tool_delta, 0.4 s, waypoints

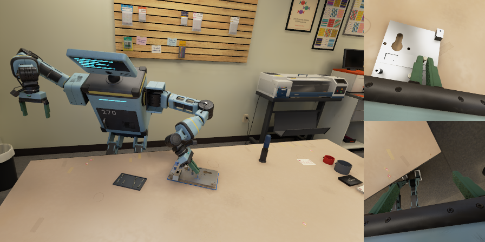R -722 440 1024, 0 100 0, -100 0 7, 110. L 130 668 944, 66 72 -19, -25 -3 -97, 8. Base. Camera 731, 3 38 92, 100 -7 0

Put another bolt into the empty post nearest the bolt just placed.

R500500500 L493500507500500500498 B500500500
